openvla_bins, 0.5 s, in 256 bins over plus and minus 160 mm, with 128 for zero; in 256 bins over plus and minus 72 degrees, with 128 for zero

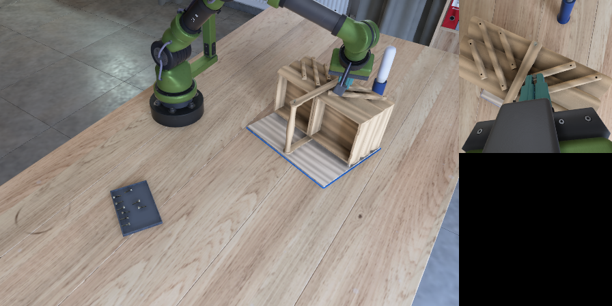R 303 -187 1028, 12 27 96, 96 21 -18, 6. Camera 1533, 1 -72 -69

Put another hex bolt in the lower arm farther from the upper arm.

128 129 130 128 128 128 0
